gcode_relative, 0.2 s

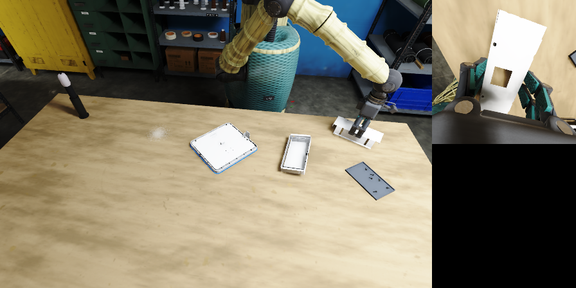R 551 302 53, 0 -1 -100, 74 -67 0, 72. Base. Camera 1247 -363 750, -68 4 -73, 7 100 -1

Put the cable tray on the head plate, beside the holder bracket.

G91 G1 X1.8 Y-24.5 Z20.4 A0.8 B-2.5 C2.8 S61.8
